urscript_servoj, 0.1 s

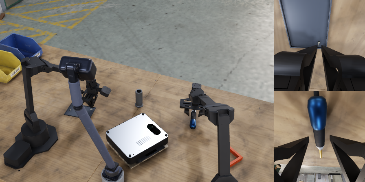R joints 32 26 89 -8 48 21, 507 -209 49, 30 7 -95, -26 97 -1, 46. L joints 26 7 119 0 53 -56, 364 322 34, 0 0 -100, 99 14 0, 9. Camera -810 -521 1282, 70 34 -63, 42 -91 -2
servoj([0.5668, 0.4617, 1.5478, -0.1315, 0.8426, 0.3748]) # right
rq_move(76) # right
servoj([0.4545, 0.1301, 2.0847, -0.0015, 0.9249, -0.9773]) # left
rq_move(221) # left

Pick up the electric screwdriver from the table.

servoj([0.4544, 0.1308, 2.0859, -0.0017, 0.9238, -0.9773]) # left
rq_move(222) # left
